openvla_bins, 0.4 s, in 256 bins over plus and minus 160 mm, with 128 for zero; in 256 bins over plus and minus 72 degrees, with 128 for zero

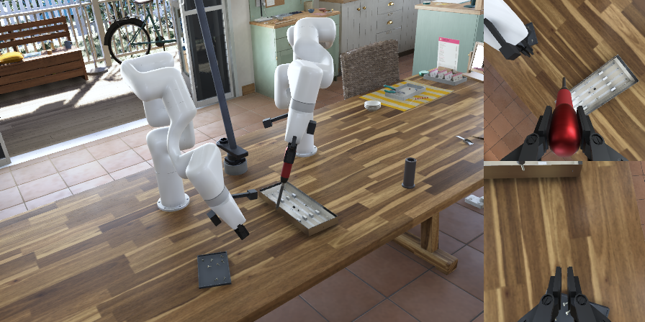R -3 217 1389, 45 73 51, 42 33 -85, 8. L 155 -24 1421, -19 91 37, 15 -34 93, 35. Camera 920, -8 -88 -46

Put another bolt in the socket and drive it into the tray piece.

89 159 84 108 109 158 26 174 132 116 137 98 98 0
